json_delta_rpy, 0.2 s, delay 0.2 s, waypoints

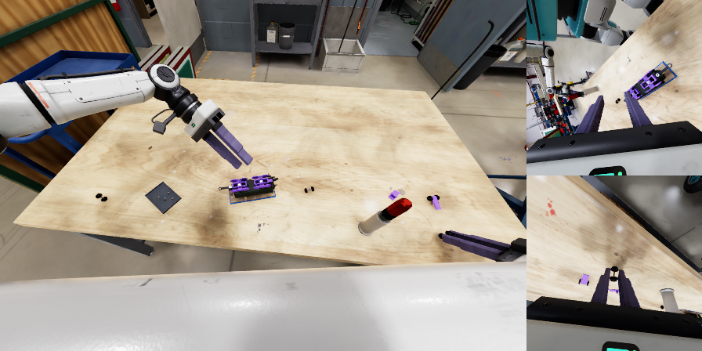R 262 -581 34, 58 21 -79, -34 94 0, 19. L 452 46 195, -37 -64 -67, 34 58 -74, 49. Base. Head -2 56. Camera 141 -3 584, 56 -2 -83, -4 -100 0

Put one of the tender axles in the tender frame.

{"right": {"position": {"x": 24.7, "y": 32.9, "z": 44.8}, "rotation": {"roll": -0.2, "pitch": -0.1, "yaw": -0.6}, "grip": 0.13}, "left": {"position": {"x": 0.0, "y": 0.1, "z": 0.0}, "rotation": {"roll": -0.5, "pitch": 0.3, "yaw": 0.5}}, "base": {"forward": 0.0, "left": 0.0, "turn_left": -0.1}, "head": {"pan": 0.2, "tilt": -0.2}}
